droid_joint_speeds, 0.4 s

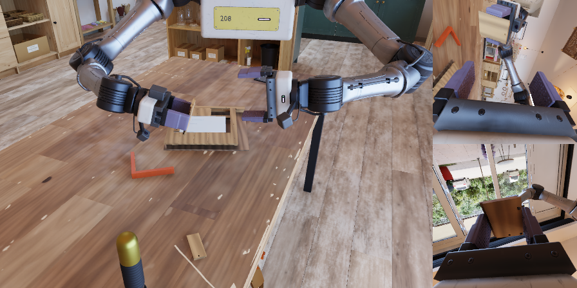R joints 44 41 -50 94 -56 57 -71, 526 -112 286, -3 96 -27, -100 -3 0, 54. L joints 56 39 -68 99 141 -43 12, 500 27 335, -10 -99 -12, -1 -12 99, 94. Torso joints 416. Base. Camera 1253 56 650, -85 -11 -51, -13 99 0

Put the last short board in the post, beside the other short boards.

[-0.20, -0.10, 0.27, 0.19, 0.32, -0.22, -0.08, 0.47, -0.07, -0.31, 0.00, -0.08, 0.03, 0.38, -0.07, 0.00, -0.001, 0.000, 0.000, 0.000]
